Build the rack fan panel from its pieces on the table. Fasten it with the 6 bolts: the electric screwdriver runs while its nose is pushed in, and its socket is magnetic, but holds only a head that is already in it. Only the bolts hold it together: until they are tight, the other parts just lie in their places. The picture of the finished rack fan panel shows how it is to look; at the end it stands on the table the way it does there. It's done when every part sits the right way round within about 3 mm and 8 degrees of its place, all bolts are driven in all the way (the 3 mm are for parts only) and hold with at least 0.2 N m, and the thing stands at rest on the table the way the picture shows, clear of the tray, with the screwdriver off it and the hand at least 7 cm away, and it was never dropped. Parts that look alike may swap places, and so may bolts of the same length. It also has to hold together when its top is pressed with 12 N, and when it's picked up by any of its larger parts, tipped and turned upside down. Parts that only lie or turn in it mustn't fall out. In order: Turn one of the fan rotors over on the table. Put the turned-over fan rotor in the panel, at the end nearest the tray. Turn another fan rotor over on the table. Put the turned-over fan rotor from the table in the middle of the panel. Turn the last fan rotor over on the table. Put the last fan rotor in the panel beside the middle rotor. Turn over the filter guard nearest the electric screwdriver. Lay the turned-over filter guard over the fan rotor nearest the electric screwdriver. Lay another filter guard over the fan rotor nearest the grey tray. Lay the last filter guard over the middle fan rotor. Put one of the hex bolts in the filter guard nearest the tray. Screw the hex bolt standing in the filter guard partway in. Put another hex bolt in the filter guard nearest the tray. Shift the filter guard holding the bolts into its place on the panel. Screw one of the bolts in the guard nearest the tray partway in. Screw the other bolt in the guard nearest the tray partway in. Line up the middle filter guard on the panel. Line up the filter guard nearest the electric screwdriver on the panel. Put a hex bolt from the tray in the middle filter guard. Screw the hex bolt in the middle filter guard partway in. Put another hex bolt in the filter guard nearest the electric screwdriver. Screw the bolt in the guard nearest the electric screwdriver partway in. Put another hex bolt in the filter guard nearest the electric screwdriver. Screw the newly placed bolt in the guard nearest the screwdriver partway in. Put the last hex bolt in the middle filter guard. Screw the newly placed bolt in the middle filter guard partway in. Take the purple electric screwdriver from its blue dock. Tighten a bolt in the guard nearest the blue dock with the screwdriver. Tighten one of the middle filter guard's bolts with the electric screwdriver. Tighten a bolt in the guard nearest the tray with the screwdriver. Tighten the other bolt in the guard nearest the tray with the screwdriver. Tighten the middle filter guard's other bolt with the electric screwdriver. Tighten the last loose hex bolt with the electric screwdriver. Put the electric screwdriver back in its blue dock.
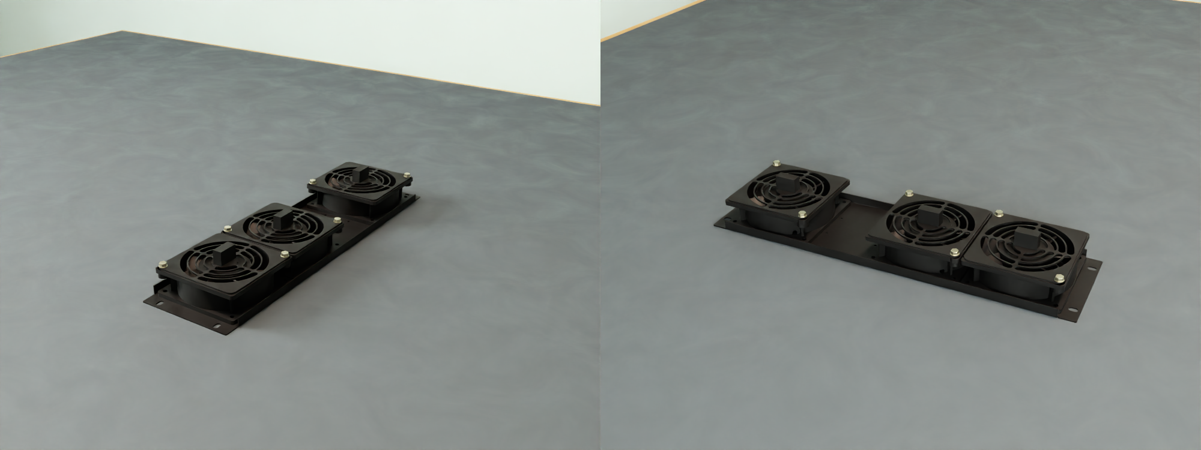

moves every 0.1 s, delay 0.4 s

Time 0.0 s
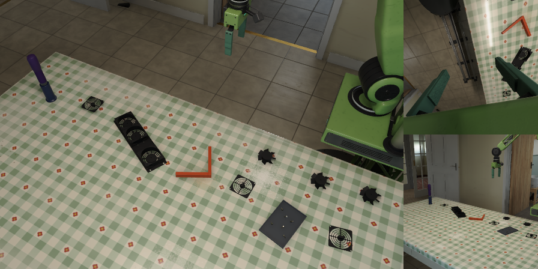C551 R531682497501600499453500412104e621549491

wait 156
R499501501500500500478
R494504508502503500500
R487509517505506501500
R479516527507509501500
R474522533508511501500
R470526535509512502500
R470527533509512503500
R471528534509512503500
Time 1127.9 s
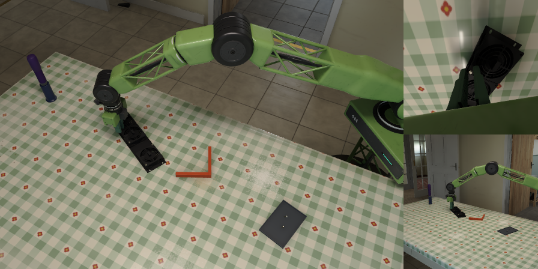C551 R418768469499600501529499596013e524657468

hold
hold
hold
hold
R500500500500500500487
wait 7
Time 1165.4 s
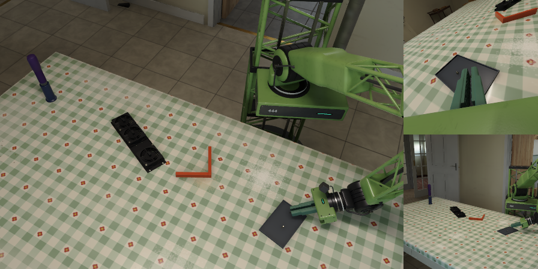C551 R572764378406535496497503600006e634628370

R480490472513513481500
R482491472511510479500
R483491472509507477500
R483495470508504475500
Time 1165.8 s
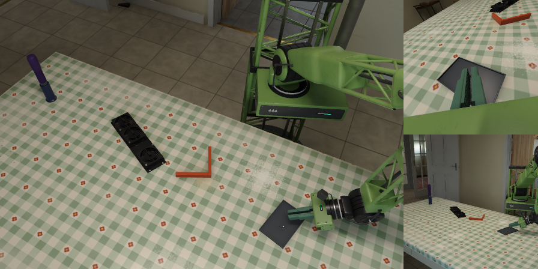C551 R569762374408540507505496600006e623620372

R483497469506501474500
R484499469504499474500
R484499470501497474500
R483499470499494474500
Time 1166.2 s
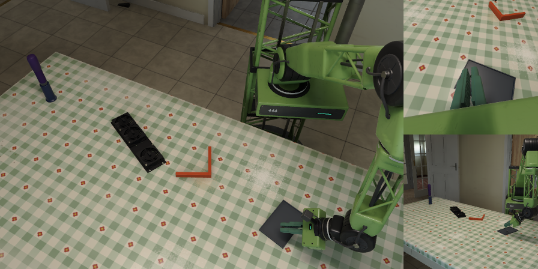C551 R559758360429563532518473594006e601609377

R482499471497492475500
R482500470495491477500
R481502470492489479500
R481504471491488480500
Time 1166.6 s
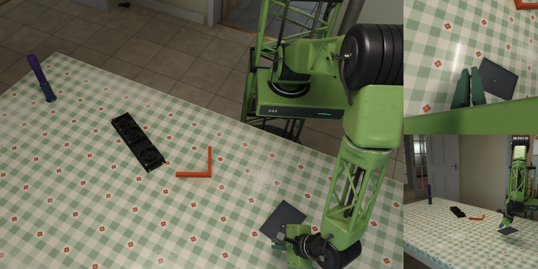C551 R552757347458583536505462592006e582604381

R480506470489487482500
R481507469488486485500
R485506474489488488500
R490506482492492492500
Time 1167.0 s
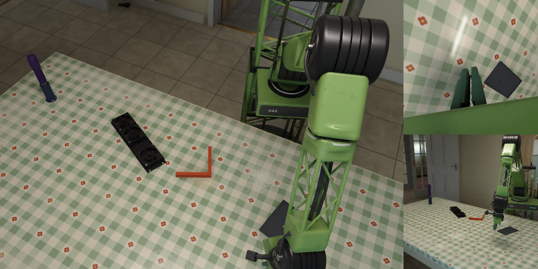C551 R544757333484595526481472594006e566603384

R495505491495495496500
hold
hold
hold
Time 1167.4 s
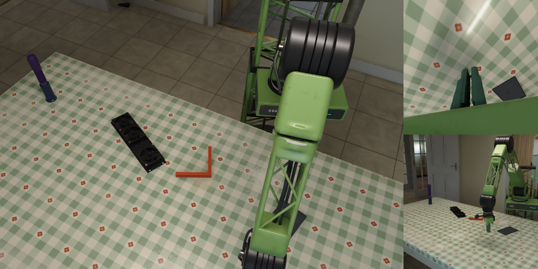C551 R535758321503600509459493591006e553605385

hold
R500500500
B501500498
B501502493
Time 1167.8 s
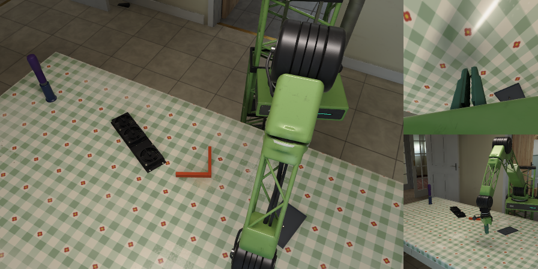C551 R534760318506600504455499589006e551606385

B501504485
B502506476
B503507467
B504510460
B504512453
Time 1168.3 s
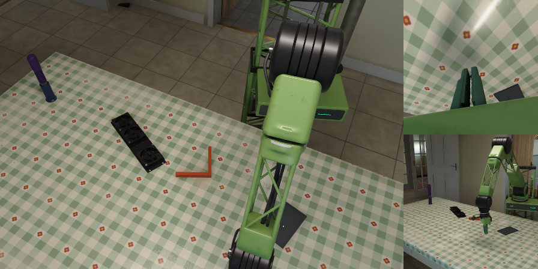C551 R532760319506600504456499590006e550606385

B505514446
B505516440
B504518434
B503520429
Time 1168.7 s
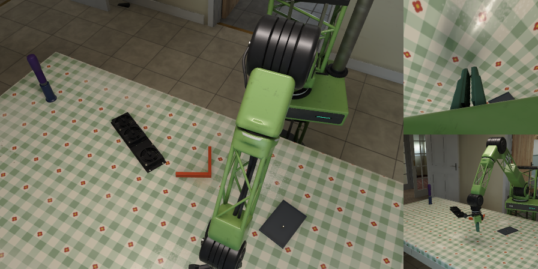C551 R514760325507600504466499594006e540606388

B502522425
B502524422
B501525420
B499525418
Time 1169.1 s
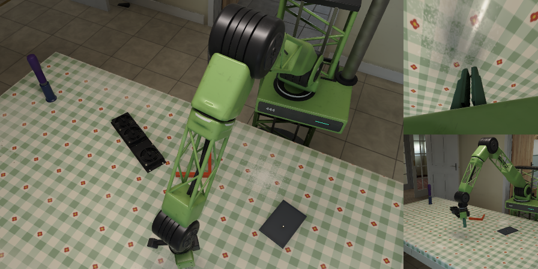C551 R485760340507600502484499599006e523606396

B497525416
B495525416
B494524417
B493523419
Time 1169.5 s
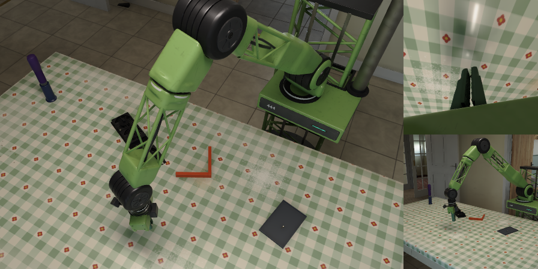C551 R454760368508600501507499600006e505606413

B492522421
B491521424
B490518428
B490516433
